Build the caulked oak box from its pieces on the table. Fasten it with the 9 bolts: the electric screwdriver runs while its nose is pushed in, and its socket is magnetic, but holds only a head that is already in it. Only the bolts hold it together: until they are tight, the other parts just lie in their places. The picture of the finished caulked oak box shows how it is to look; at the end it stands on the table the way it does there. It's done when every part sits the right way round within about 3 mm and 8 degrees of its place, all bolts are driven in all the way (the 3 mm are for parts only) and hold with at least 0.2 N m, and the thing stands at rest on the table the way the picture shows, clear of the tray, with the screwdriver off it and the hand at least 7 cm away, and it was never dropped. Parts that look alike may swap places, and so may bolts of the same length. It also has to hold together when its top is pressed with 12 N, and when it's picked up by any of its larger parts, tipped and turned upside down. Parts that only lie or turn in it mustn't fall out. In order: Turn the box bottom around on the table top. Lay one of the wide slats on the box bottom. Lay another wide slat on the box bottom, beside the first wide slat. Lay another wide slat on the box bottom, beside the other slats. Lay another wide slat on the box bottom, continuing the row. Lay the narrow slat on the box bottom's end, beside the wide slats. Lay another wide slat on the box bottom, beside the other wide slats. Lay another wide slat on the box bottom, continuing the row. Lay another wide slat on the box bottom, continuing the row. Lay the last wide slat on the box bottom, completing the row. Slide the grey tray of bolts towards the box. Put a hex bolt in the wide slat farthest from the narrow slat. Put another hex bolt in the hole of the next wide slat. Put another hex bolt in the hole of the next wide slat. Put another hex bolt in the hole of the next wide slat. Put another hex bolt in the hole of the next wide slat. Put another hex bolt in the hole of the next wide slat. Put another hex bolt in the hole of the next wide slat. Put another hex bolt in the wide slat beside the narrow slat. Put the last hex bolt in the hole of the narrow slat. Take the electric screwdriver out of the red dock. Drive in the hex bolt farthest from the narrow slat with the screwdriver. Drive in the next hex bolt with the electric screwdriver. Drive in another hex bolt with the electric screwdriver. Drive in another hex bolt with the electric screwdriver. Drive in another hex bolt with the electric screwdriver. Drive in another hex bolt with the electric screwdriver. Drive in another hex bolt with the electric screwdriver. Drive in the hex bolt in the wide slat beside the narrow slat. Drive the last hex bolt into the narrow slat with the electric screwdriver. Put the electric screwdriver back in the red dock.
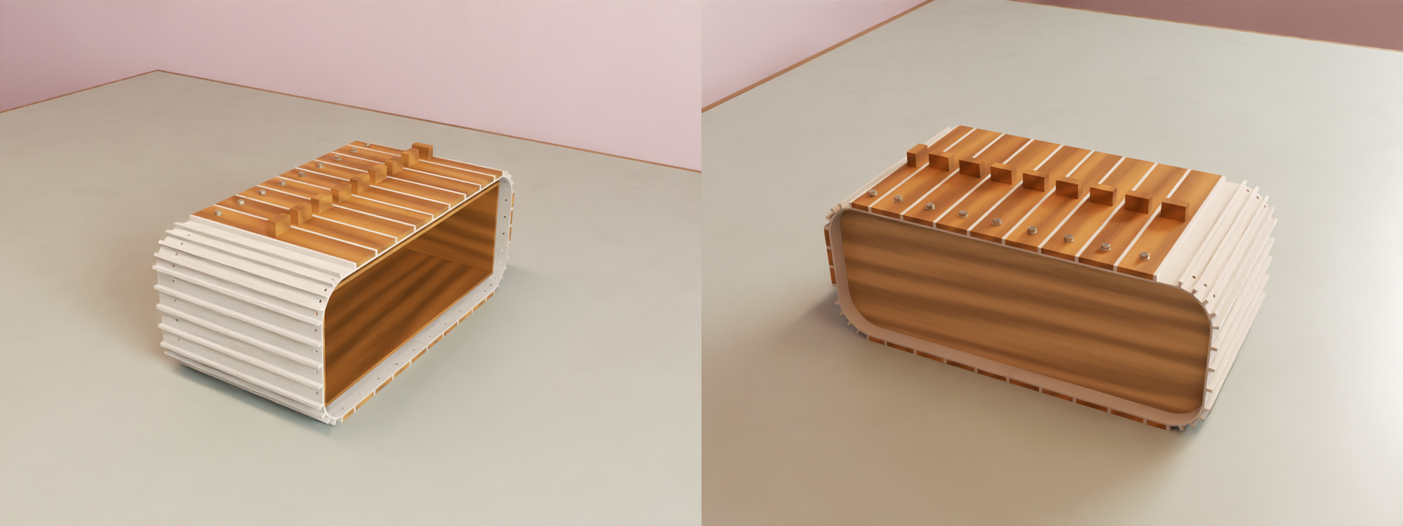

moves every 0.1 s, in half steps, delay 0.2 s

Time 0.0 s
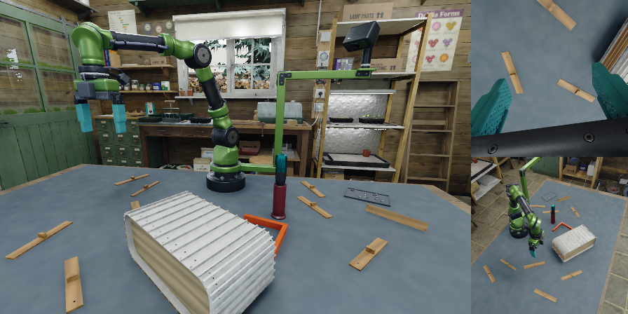C515 R410523394500600500598500481094e468467446

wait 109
R504498497500502500500
R511498492500504500500
R523500481500508500500
R538504470500514500476
R556512461500518500500
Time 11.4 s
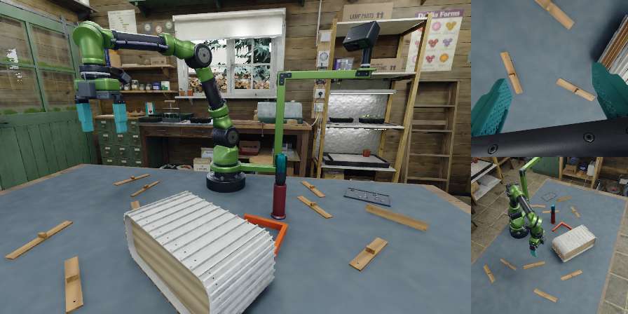C515 R413523392500600500598500478094e469467446

R570520455500518500500
R575524451500516500500
R575526446500514500500
R573530445500514500500
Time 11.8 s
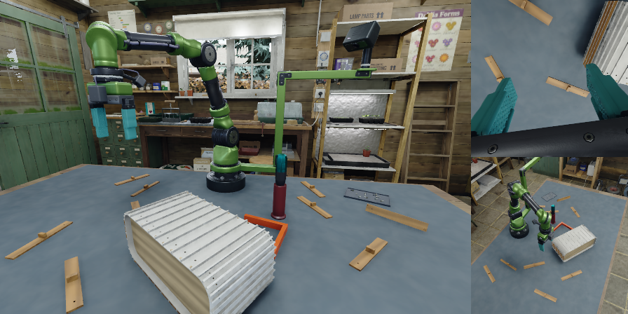C515 R427527382500600500594500465070e474466445

R570532446498514499500
R571534449498514499500
R572534447500514500500
R573534450500512500500
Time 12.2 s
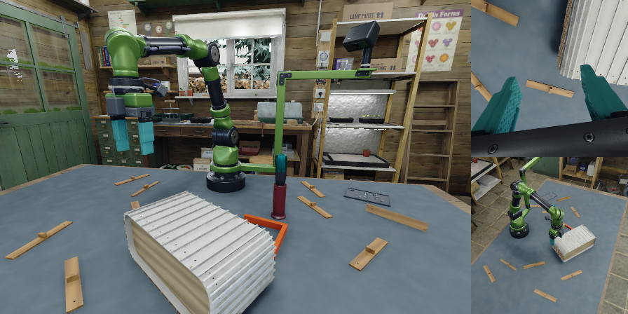C515 R443534370500600500589500455070e476467440

R572536451498512499500
R572536451498514499500
R572534447500516500500
R570536446500516500500
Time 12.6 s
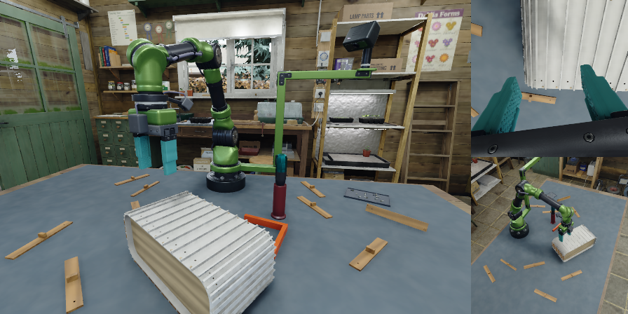C515 R460542359500600500584500446070e479469433

R565536448500516500500
R552536459498516499500
R539536473498516499500
R523526482498512499500
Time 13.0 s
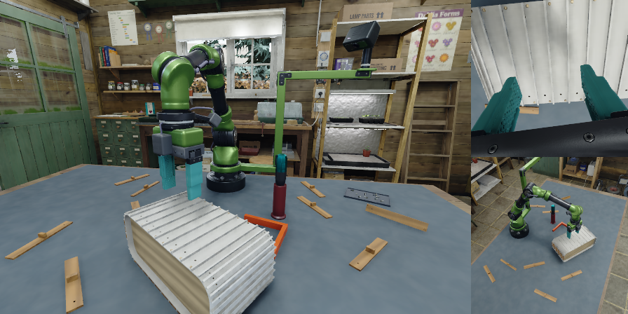C515 R474550348500600500577501436070e483475423

R509516491500506500500
R502508496500502500500
hold
hold
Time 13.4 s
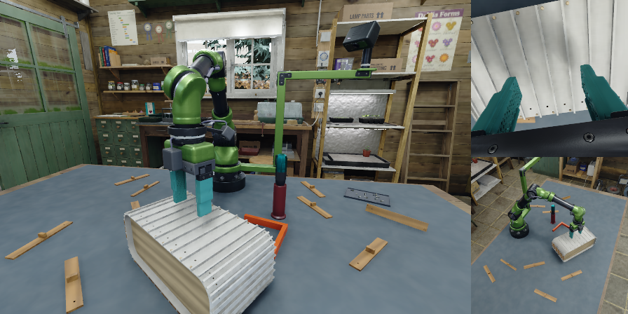C515 R477554345500600500573500431070e484477420

hold
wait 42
R500504500
R499510502
R496518503
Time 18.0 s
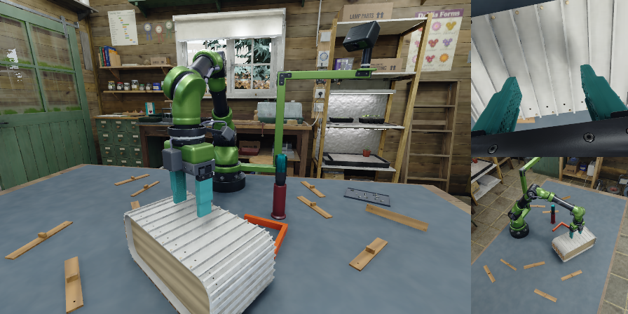C515 R477554345500600500573500432070e484477420

R497522501500502500500
R499522502
R499522502
R500520500
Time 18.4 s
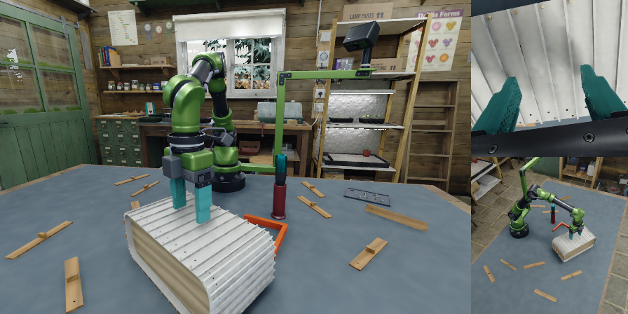C515 R477559346500600500572500431070e483477420

R501514498
R501508498
R498504499
R498502499
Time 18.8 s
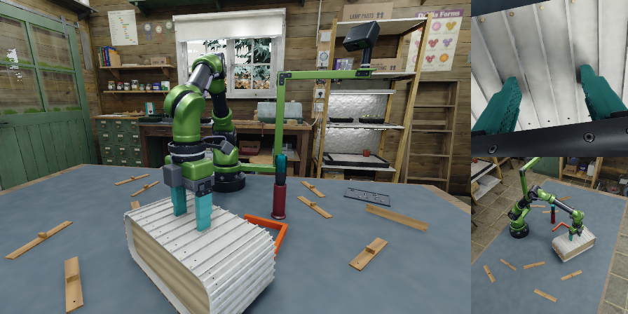C515 R477562346500600500572500431070e483478419

hold
R498502499500500500460
R498502499500500500460
R500502500500500500460
R500502500
R500502500500500500460
R497502501500500500460
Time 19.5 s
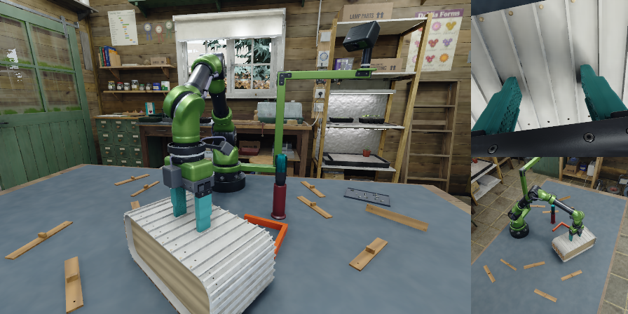C515 R476562345500600500572500431059e483478418

R497502501500500500490
R497502501500500500490
R497502501500500500490
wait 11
R499500502
R497498501500496500500
R497496501500490500500
R497494501500482500500
R497492501500476500500
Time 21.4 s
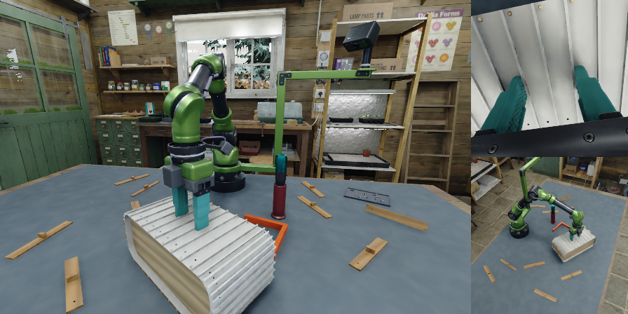C515 R476562346500600500574500432057e483478419

R495492502500472500500
R494494504499468502500
R495496504499464502500
R495496504500464500500
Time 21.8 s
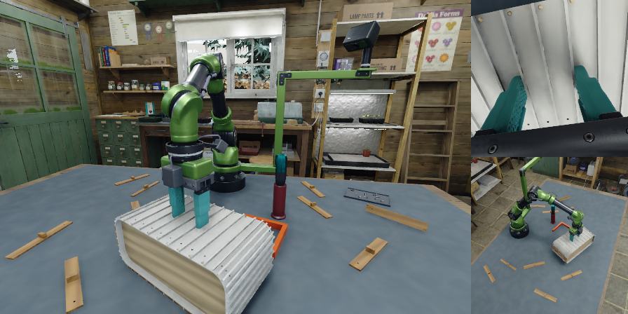C515 R475562346501600500586500448057e481478419

R493492505500466500500
R495492506499466502500
R495496506497464501500
R494498504498464499500
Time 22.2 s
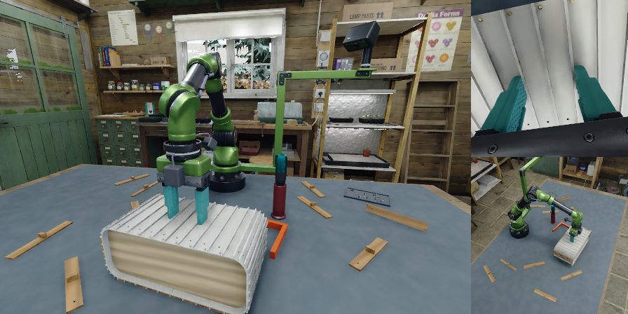C515 R474561347500600500597500475057e480477420

R494496504500466500500
R492496507499466502500
R494496508499464502500
R493496505500464500500
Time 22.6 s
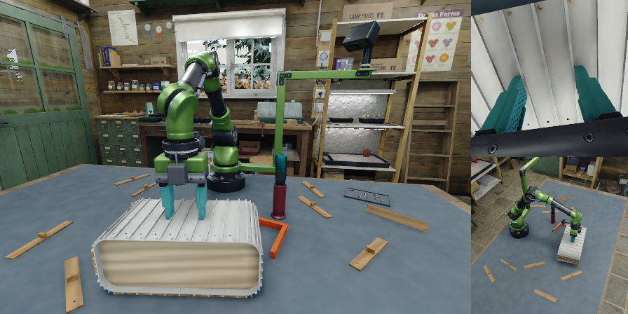C515 R473561349500600500600500503057e478476422

R494496504500466500500
R495498504499466502500
R495496504499466502500
R495496504498464499500
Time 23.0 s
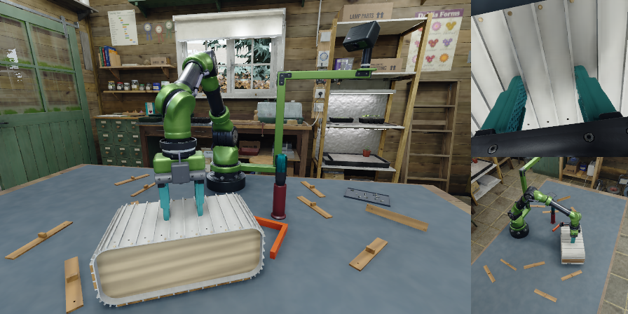C515 R472561350500600500595500531057e476476423

R495496506498464499500
R495496506500466500500
R495496504500466500500
R495498504500464500500
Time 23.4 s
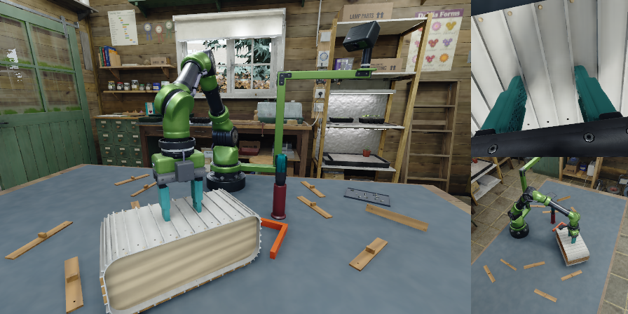C515 R470561351500600499583500556057e474476424

R495496504500464500500
R495496506500466500500
R495496506498466499500
R494496504498464499500
